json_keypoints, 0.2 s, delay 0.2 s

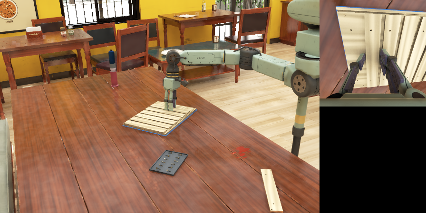R 580 -523 31, 11 7 -99, 81 58 12, 41. Base. Camera 1223 892 690, -35 -85 -39, -92 40 -5
{"arm": {"points": [567.0, -530.7, 149.8, 555.1, -540.4, 26.9, 604.3, -505.3, 34.5]}, "base": [0.0, 0.0, 0.000]}

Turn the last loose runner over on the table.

{"arm": {"points": [566.8, -518.9, 165.8, 550.5, -531.2, 42.3, 608.7, -491.5, 51.1]}, "base": [0.0, -0.2, 0.000]}
